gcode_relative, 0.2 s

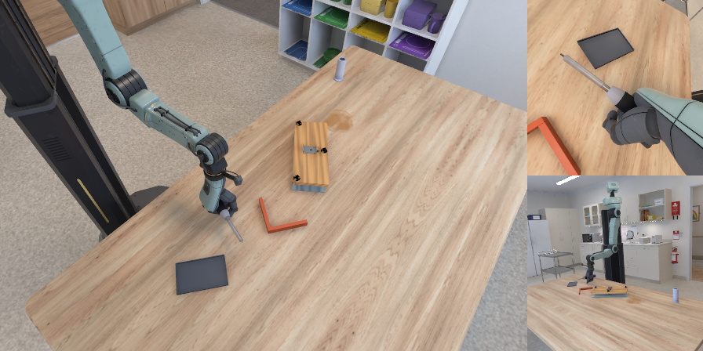R 341 -380 30, 55 7 -83, -81 -21 -55, 0, tips 44 76 123, 27 49 77, 7 48 77, -13 45 71. Base. Camera 229 -986 945, 21 59 -78, 94 -34 0

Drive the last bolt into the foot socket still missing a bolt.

G91 G1 X1.9 Y11.0 Z-1.5 A-1.9 B3.1 C7.4 S0.0
